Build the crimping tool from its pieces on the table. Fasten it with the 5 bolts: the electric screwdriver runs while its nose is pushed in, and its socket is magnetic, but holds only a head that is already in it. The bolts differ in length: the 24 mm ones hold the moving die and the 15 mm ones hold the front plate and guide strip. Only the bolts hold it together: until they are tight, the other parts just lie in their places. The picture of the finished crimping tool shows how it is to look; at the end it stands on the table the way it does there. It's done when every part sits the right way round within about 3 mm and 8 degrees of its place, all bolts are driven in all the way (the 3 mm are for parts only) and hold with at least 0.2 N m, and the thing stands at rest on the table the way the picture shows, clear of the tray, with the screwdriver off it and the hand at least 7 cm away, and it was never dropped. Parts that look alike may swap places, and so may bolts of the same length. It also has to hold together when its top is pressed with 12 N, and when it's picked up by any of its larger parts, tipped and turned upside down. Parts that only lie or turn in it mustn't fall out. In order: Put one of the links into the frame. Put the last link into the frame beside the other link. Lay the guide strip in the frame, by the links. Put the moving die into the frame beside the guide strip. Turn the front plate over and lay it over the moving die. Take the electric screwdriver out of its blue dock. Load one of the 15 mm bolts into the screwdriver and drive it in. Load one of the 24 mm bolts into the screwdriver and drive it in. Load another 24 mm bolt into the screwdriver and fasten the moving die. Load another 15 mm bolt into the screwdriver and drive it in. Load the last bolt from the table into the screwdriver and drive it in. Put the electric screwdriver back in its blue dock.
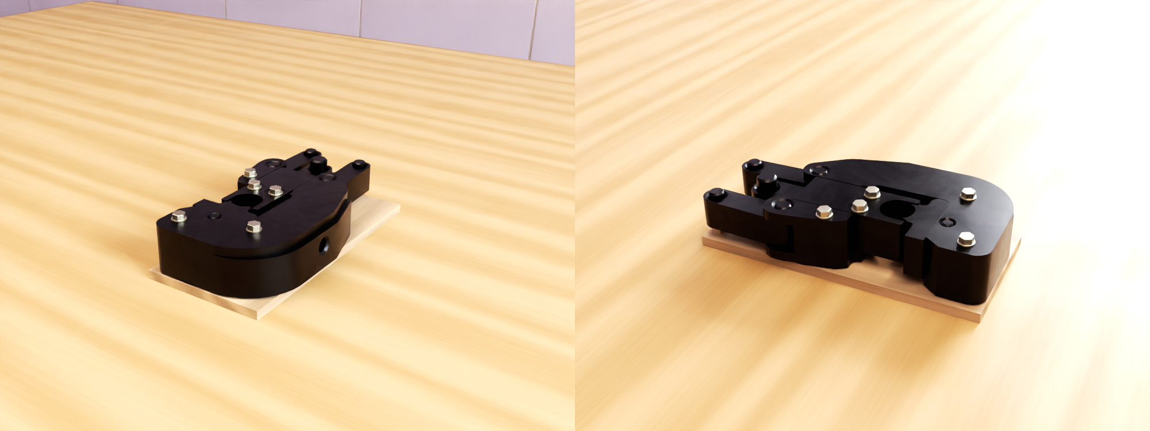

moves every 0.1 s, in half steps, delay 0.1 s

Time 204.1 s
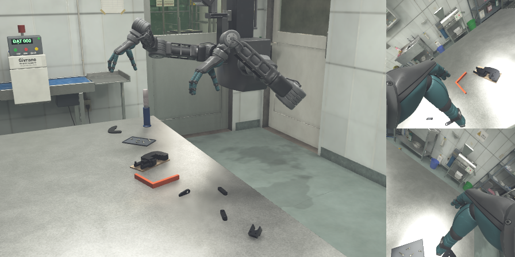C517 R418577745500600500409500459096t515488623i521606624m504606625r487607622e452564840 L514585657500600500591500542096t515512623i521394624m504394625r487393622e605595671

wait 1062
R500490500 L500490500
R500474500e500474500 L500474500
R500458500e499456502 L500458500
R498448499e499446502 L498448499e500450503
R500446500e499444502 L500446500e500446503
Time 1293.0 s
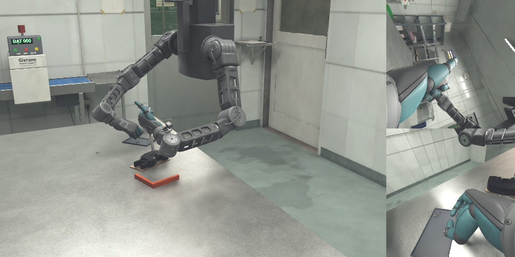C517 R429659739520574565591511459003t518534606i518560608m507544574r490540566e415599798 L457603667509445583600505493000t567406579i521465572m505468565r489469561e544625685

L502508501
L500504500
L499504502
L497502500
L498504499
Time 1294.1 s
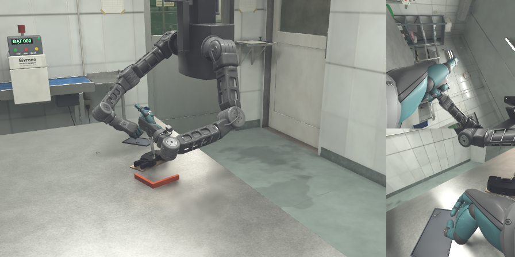C517 R429659739520574565591511459003t518534606i518560608m507544574r490540566e415599798 L457606668509446584600505492000t567406579i521465572m505468564r489470560e544625685

L504498535482500503500
L504498544479500503500
L506500545478500504500m500498495
L506502545475500505500
L506504542478500504500
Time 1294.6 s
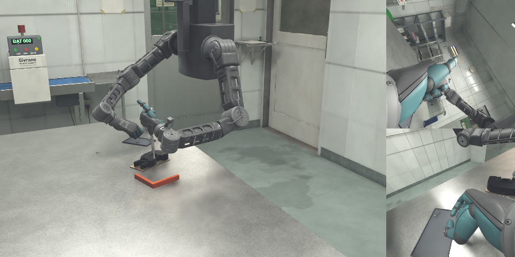C517 R429659739520574565591511459003t518534606i518560608m507544574r490540566e415599798 L458607678511460591599507491000t567406579i521465572m505468564r489470560e548625687

L505504536480500504500e523496501
L505504528485500502500
L504502520487500502500m500498495r499498496
L502502513
hold
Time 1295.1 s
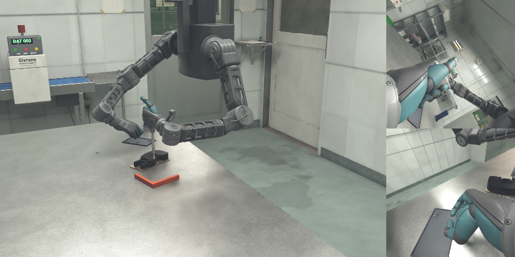C517 R430659739520574565591511459003t518534606i518560608m507544574r490540566e415599798 L460609687511476596599508490000t567406579i521465572m505468564r489470560e553625687

Li501499495
Lm500498495r500498496
hold
hold
hold
Li500499495r500498496
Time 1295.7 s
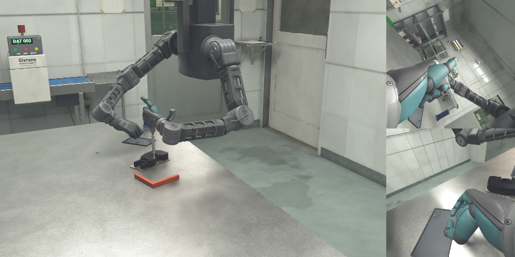C517 R429659739520574565591511459003t518534606i518560608m507544574r490540566e415599798 L460609687511477597599508490000t567406579i522465572m505469564r489470560e554625687

hold
hold
L500498500497500500500
hold
hold
Lm500498495
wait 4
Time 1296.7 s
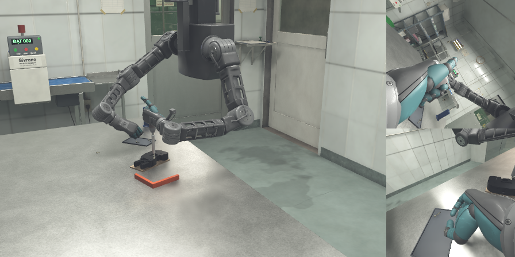C517 R429659739520574565591511459003t518534606i518560608m507544574r490540566e415599798 L460609687511477597599508490000t567406579i522465572m505469564r489470560e554625687

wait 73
Lm500497495
hold
Lr500498496
hold
hold
hold
hold
hold
hold
hold
hold
hold
hold
hold
hold
hold
hold
hold
hold
hold
hold
hold
hold
hold
hold
hold
hold
hold
hold
hold
hold
hold
hold
L498500499
L498504499
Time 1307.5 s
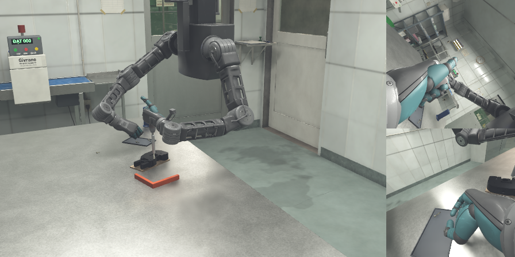C517 R429659739520574565591511459003t518534606i518560608m507544574r490540566e415599798 L460609687511477597599508490000t567406579i522465572m505469563r489470559e554625687

L498506499
L497508497
L497508497
L498508499
L498508499
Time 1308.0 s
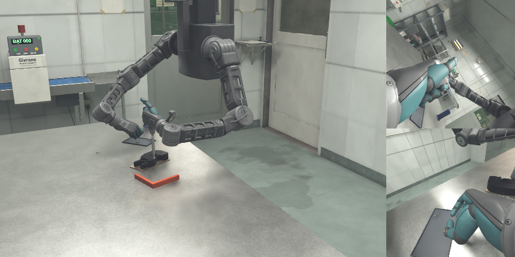C517 R429659739520574565591511459003t518534606i518560608m507544574r490540566e415599798 L460611687511477597599508490000t567406579i522465572m505469563r489470559e553625687

L498508499
L497510500
hold
hold
L500506500
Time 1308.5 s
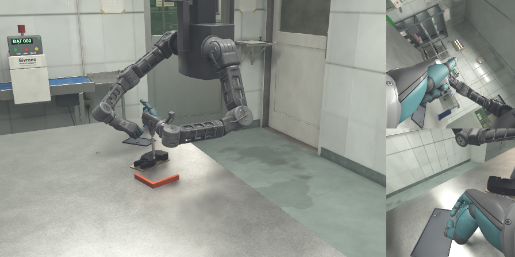C517 R429659739520574565591511459003t518534606i518560608m507544574r490540566e415599798 L459612687511478597599507490000t567406579i522465571m505469564r489470559e553625687

R500500500
L499508502
hold
L498506499
L498506499
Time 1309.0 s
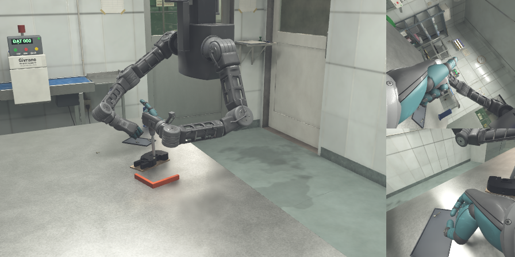C517 R430659739520574565591511459003t518534606i518560608m507544574r490540566e415599798 L459612688511478597599507490000t567406579i522465571m505469564r489470559e553625688

hold
L500508500
hold
L498506499
hold
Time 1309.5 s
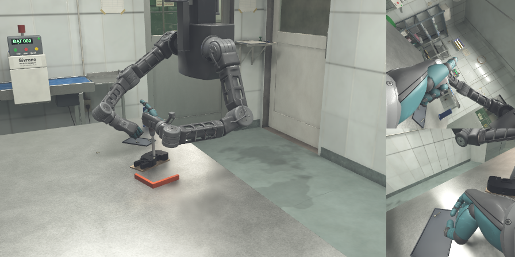C517 R430659739520574565591511459003t518534606i518560608m507544574r490540566e415599798 L459613688511478597599507491000t567406579i522465571m505469564r489470559e553625688

hold
L500506500
hold
L500506500
L502506501
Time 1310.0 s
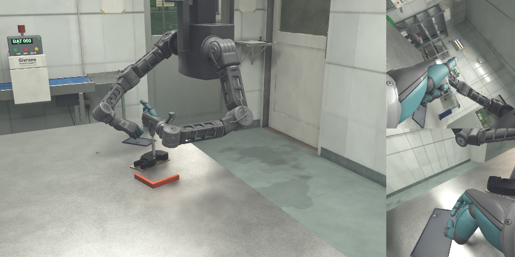C517 R430659739520574565591511459003t518534606i518560608m507544574r490540566e415599798 L459613688511478597599507491000t567406579i522465571m505469564r489471559e553625688

hold
L500506500
L500508500
hold
hold
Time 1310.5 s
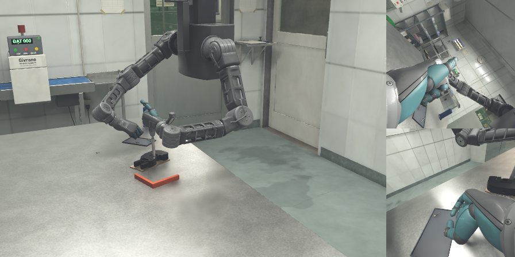C517 R429659738520574565591511459003t518534606i518560608m507544574r490540566e415599798 L459613688511478597599507490000t567406579i522465571m505469563r489471559e553625688

hold
hold
L500506500
hold
L500506500
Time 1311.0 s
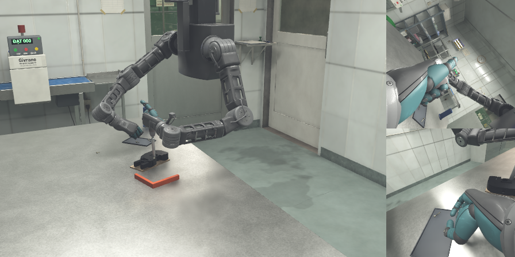C517 R429659739520574565591511459003t518534606i518560608m507544574r490540566e415599798 L459613688511478597599508490000t567406579i522465571m505469563r489471559e553625688

L500508500
hold
hold
hold
Li500500495
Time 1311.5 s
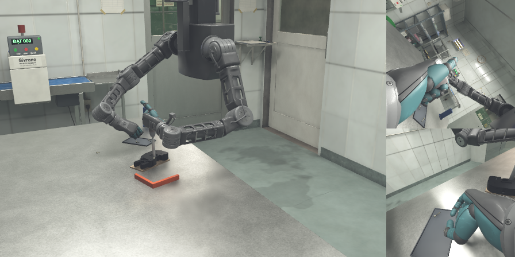C517 R429659738520574565591511459003t518534606i518560608m507544574r490540566e415599798 L459614688511478597599508491000t568406579i522465572m505469564r489470560e553625688

L499506502
hold
L500508500
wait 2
Lr499497495
hold
Le458534557
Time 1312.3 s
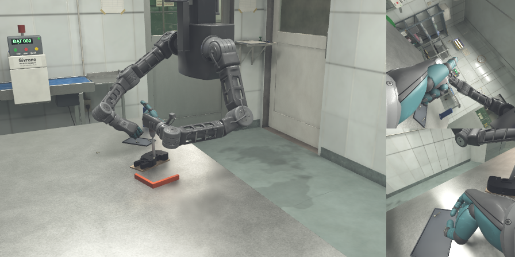C517 R429659738520574565591511459003t518534606i518560608m507544574r490540566e415599798 L459614688511479597599508490000t568406579i522465572m505469563r489471559e553625688

hold
hold
Lm500497495
hold
L499506502
